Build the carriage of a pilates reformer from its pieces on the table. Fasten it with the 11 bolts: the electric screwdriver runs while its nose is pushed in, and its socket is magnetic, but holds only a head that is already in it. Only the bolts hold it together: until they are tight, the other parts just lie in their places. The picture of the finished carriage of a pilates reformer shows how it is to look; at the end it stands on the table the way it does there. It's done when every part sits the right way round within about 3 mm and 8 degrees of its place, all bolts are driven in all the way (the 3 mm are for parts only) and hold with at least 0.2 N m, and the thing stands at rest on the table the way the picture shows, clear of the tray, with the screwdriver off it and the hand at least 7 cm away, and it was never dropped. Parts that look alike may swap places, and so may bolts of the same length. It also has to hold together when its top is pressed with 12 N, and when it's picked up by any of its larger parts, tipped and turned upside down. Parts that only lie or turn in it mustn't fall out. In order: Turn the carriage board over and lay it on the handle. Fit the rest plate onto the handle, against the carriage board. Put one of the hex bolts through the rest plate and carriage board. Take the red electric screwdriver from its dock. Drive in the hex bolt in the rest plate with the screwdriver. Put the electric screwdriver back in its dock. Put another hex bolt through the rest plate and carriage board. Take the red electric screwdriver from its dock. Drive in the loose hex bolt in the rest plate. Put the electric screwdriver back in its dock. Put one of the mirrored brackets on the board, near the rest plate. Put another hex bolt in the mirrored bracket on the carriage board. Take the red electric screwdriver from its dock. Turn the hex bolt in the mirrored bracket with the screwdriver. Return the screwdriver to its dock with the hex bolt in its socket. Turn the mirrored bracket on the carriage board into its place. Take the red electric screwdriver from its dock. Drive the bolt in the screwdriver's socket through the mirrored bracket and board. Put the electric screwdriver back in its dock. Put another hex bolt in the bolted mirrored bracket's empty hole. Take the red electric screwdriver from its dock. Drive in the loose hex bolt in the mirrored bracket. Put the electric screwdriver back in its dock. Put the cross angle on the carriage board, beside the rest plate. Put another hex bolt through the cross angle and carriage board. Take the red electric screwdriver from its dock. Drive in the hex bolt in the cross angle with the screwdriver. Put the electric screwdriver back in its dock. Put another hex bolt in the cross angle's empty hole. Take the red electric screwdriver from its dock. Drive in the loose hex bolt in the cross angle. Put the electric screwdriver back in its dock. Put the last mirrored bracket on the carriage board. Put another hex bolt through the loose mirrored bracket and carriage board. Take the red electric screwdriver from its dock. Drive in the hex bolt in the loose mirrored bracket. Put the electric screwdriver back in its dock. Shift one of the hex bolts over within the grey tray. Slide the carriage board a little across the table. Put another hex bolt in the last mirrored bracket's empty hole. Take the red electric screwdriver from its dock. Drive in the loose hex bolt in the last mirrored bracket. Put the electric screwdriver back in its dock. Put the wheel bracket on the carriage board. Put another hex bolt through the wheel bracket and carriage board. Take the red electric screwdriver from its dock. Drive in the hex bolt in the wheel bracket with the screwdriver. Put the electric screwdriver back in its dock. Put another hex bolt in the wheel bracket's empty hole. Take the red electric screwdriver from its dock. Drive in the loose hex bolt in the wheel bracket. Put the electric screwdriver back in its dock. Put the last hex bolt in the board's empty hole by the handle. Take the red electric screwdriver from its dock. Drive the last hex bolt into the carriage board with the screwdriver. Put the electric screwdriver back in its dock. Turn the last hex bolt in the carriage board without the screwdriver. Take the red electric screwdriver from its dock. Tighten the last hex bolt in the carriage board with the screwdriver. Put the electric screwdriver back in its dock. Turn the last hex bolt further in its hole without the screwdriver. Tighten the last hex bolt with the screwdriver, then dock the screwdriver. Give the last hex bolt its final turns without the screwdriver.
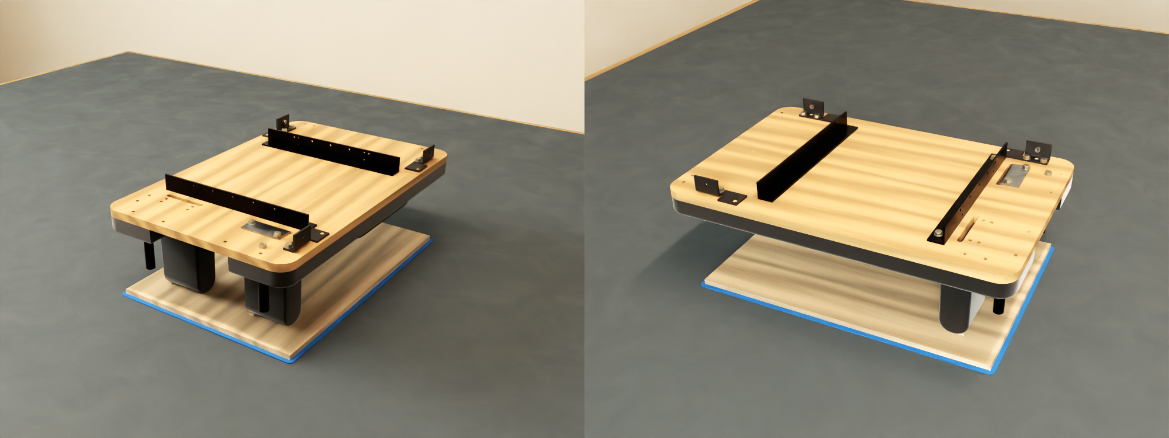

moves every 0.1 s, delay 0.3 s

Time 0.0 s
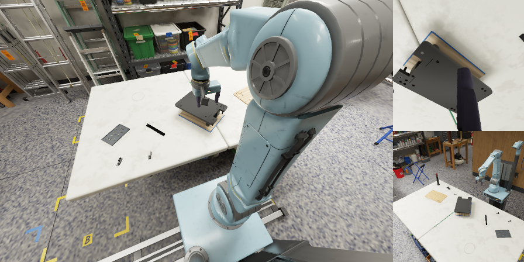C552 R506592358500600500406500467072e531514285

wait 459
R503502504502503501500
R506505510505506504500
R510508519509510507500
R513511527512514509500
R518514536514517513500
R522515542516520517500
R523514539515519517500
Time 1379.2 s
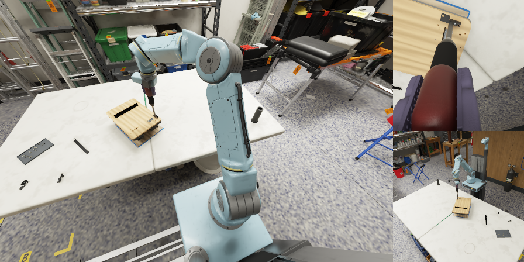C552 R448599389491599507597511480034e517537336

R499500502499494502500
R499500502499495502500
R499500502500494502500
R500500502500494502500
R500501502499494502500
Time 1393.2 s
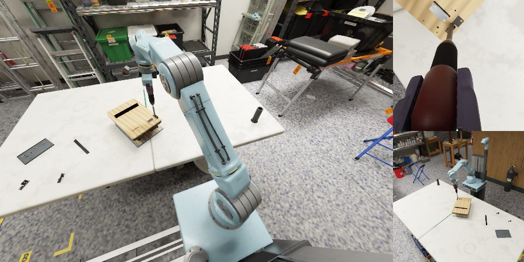C552 R441599397488599493476504597034e492544332

R499501501500495499500
R499501501500494499500
R499501501500494499500
R500501501500494499500
R499501501501494499500
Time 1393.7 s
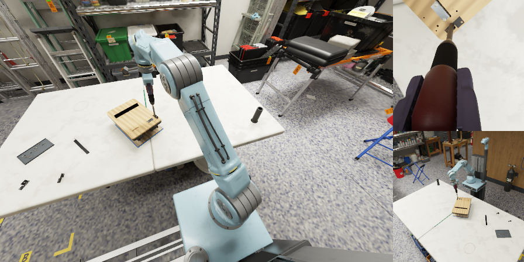C552 R441599398488599491466504594034e491546334

R499501502501494499500
R499501502501495499500
R499501502501495499500
R499501501501494499500
R500501501501495499500
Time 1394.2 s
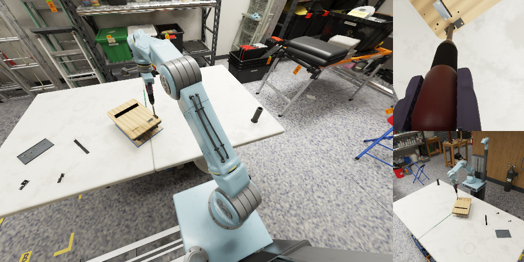C552 R440599398489599490456504590034e491547335

R500501501501497499500
hold
hold
hold
hold
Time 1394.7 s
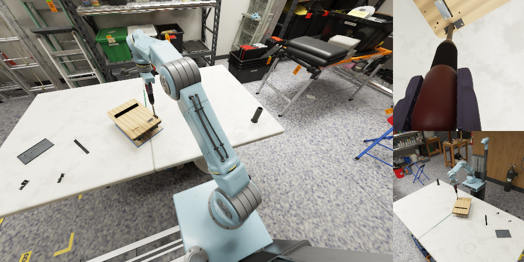C552 R439599398490599489449504586034e490549336

hold
hold
R501502501
R501501501
R501500501501500499500
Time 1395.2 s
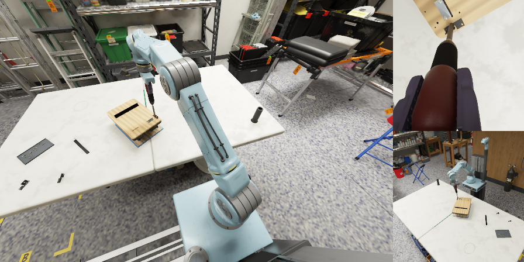C552 R439599398490599489449504586034e490549336

hold
R500501501
hold
hold
hold
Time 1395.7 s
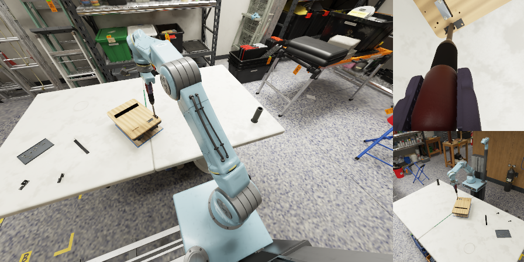C552 R440599398490599489449504586034e491549336

hold
hold
hold
hold
hold
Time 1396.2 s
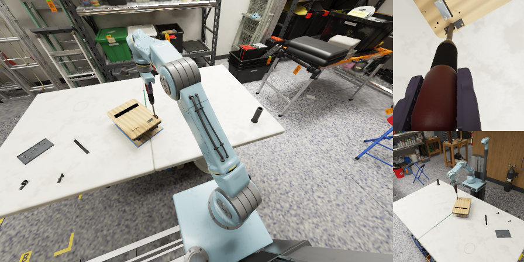C552 R439599398490599489449505586034e490549337

hold
hold
hold
hold
hold
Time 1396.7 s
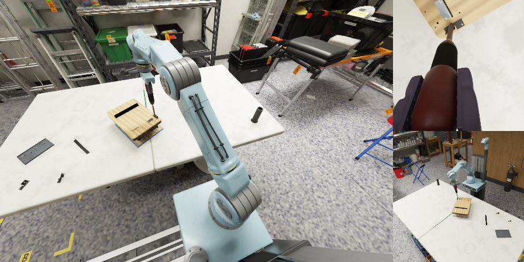C552 R439599398490599489449505586034e490549337

hold
hold
hold
hold
hold
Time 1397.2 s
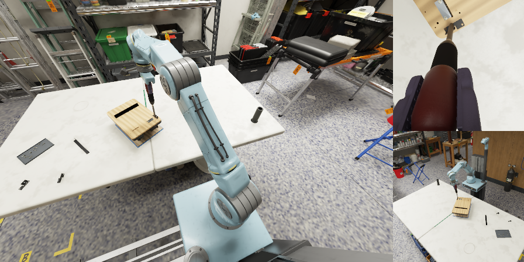C552 R439599398490599489449505586034e491549337

hold
hold
hold
hold
hold
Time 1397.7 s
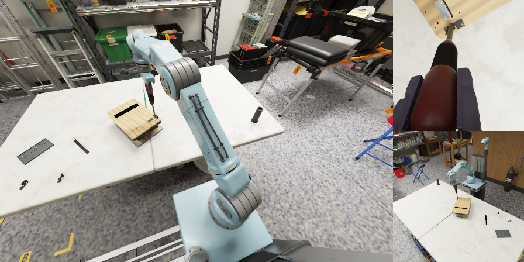C552 R439599398490599489449505586034e490549337

hold
hold
hold
hold
hold
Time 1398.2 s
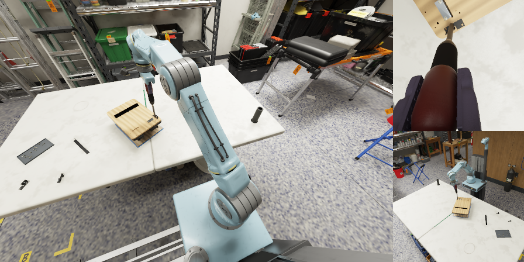C552 R439599398490599489449505586034e490549337

hold
hold
hold
hold
hold
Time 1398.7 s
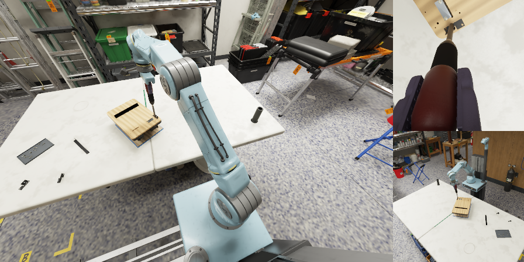C552 R439599398490599489449505586034e490549337

hold
hold
hold
hold
hold
hold
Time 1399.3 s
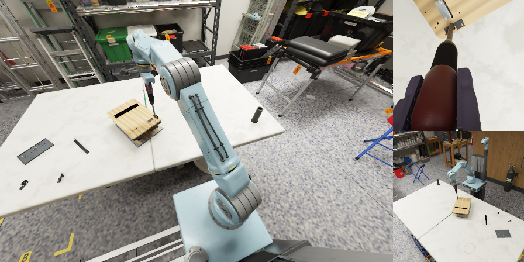C552 R439599398490599489449505586034e491549337

hold
hold
hold
hold
hold
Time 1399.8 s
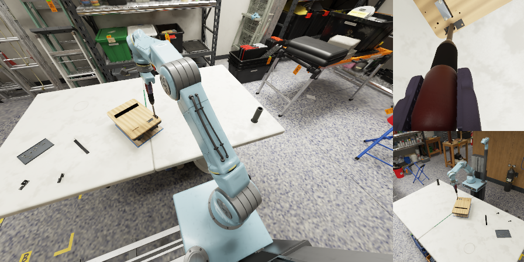C552 R439599398490599489449505586034e491549337

hold
hold
hold
hold
R500501501501498499500
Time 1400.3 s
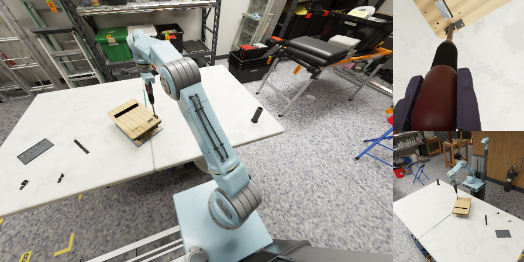C552 R439599398490599489449505586034e491549337

R499501501501493499500
R498501500502490499500
R497501500502489499500
R497501500501488499500
R498501501501488499500
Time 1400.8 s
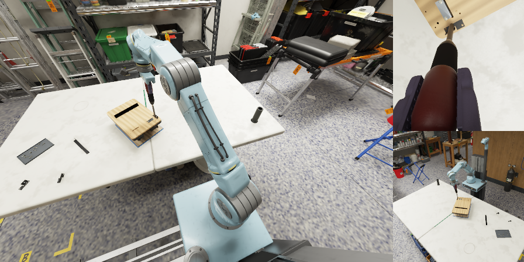C552 R439599398490599488445505584034e490549337

R498501500502488499500
R498502500502488499500
R498502501501488499500
R498501502501489499500
R497501501502489499500
